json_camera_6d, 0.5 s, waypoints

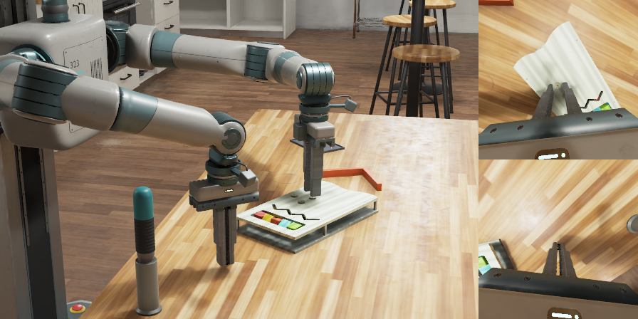R -28 195 1588, 1 95 33, -91 14 -38, 7. L 170 67 1852, 0 95 31, 32 29 -90, 26. Base. Camera 720, -1 -95 -32
{"right": {"position": [-0.028, 0.195, 1.588], "rotation": [0.409, 0.293, -0.864, -0.912, 0.144, -0.383], "gripper": 0.007}, "left": {"position": [0.170, 0.067, 1.852], "rotation": [0.948, -0.102, 0.300, 0.317, 0.295, -0.901], "gripper": 0.026}, "base": [0.000, 0.000, 0.000]}

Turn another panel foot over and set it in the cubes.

{"right": {"position": [-0.036, 0.081, 1.588], "rotation": [0.269, 0.613, -0.743, -0.962, 0.209, -0.176], "gripper": 0.000}, "left": {"position": [0.123, -0.035, 1.849], "rotation": [0.795, 0.301, 0.526, 0.514, 0.127, -0.849], "gripper": 0.031}, "base": [0.000, 0.000, 0.000]}
